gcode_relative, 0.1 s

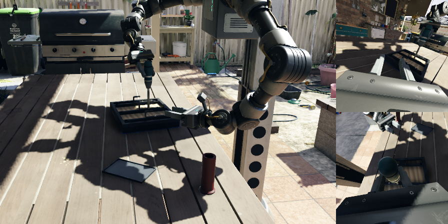R 396 37 209, -35 68 -64, 89 45 -1, 36. L 312 322 132, 81 -58 -2, -58 -81 0, 40. Base. Camera 407 1458 543, -7 -94 -34, -100 7 2

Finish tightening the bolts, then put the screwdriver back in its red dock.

T1 G91 G1 X1.1 Y0.6 Z-4.6 A-0.4 B0.0 C0.6 S26.5
